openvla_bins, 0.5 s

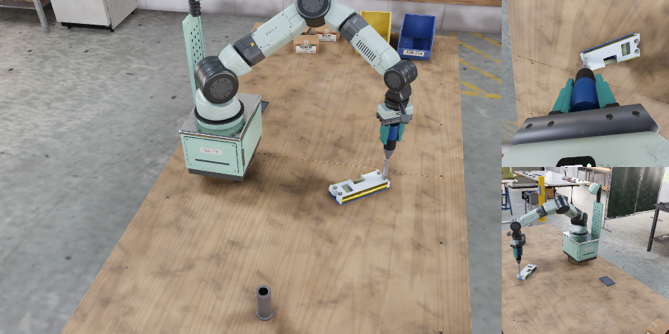R 441 -92 1592, 5 76 64, -97 19 -15, 38. Camera 1183, -5 -76 -65

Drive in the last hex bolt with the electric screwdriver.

128 133 130 130 127 129 0
